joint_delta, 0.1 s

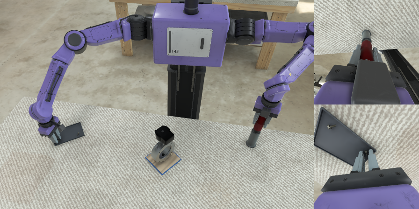R joints 96 66 39 58 -43 -64 98, 466 -615 20, 0 0 -100, 99 -15 0, 16. L joints 148 82 21 128 -63 -91 48, 384 334 163, 0 -2 -100, -34 -94 2, 35. Torso joints 762. Camera 1136 -6 1008, -69 -10 -72, -12 99 -3

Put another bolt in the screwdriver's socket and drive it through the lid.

R499499500499501500499497 L500500500500500500500465
